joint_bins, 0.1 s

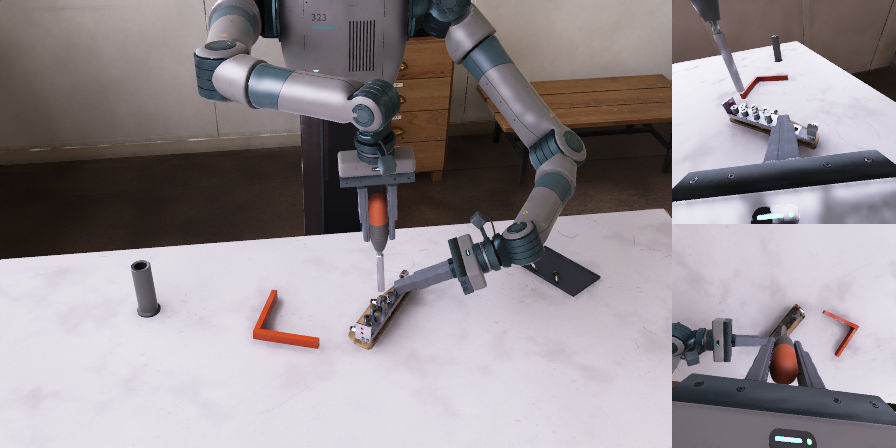R joints 95 3 -88 62 -84 91 57, 699 54 228, -2 6 -100, 3 -100 -6, 35. L joints 41 38 -49 81 -63 62 -78, 629 109 42, 2 -92 -40, -100 -2 0, 0. Torso joints 672. Base. Camera 1829 -33 1032, -82 1 -57, 1 100 -1

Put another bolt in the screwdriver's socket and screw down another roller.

128 135 131 143 130 124 136 50 129 130 128 130 129 129 130 0 128 128 128 128
